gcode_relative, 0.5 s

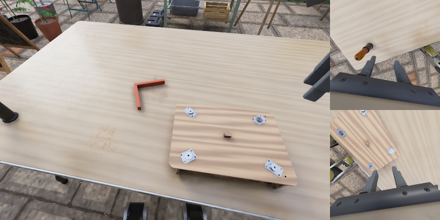R 330 -291 244, 0 0 -100, 86 -52 0, 40. L 388 463 267, -1 -1 -100, -70 -71 1, 51. Base. Head 0 52. Camera 115 0 445, 62 0 -79, 0 -100 0

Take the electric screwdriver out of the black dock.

T2 G91 G1 X27.0 Y78.5 Z-27.8 A0.1 B-0.3 C20.4 S51.7
